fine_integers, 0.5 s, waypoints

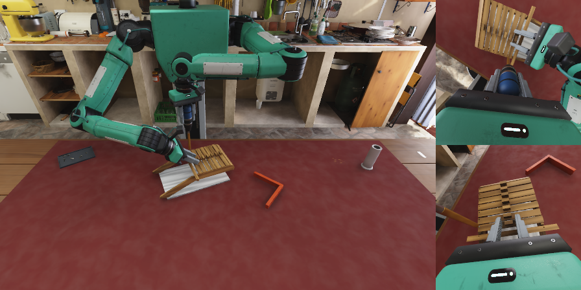R 479 -73 98, -12 74 -66, 99 15 0, 30. L 406 -79 244, 1 0 -100, 29 -96 0, 36. Base. Camera 1194 -165 700, -77 21 -60, 25 97 1
47915,-7277,9837,-15655,-18287,-7044,3006,40622,-7914,24389,31065,4627,96,3585,0,0,0

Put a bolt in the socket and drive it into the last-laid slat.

47845,-7279,9385,-15710,-18327,-6958,3006,40521,-7936,23856,31051,4627,40,0,1,-4,4
